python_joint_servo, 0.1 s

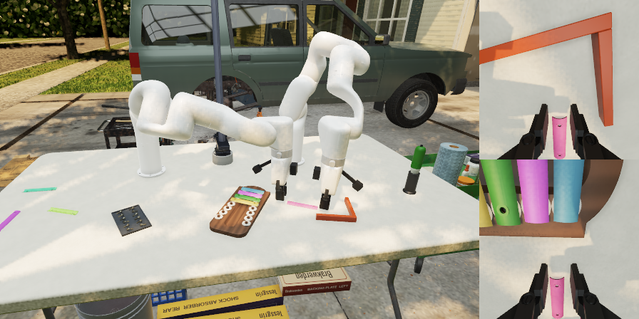R joints 7 65 69 93 -66 67 -148, 397 171 800, 3 4 -100, -86 51 0, 29. L joints -54 21 55 137 -27 35 81, 480 308 799, -2 -3 -100, 86 -51 0, 29. Camera 1308 -144 1360, -90 16 -41, 17 99 0
right.servo_j([0.124, 1.140, 1.201, 1.621, -1.157, 1.176, -2.589])
right.gripper.move(0.029)
left.servo_j([-0.943, 0.362, 0.951, 2.392, -0.465, 0.606, 1.414])
left.gripper.move(0.029)

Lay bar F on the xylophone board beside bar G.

right.servo_j([0.137, 1.151, 1.191, 1.605, -1.162, 1.172, -2.592])
right.gripper.move(0.009)
left.servo_j([-0.932, 0.370, 0.935, 2.399, -0.481, 0.592, 1.424])
left.gripper.move(0.009)
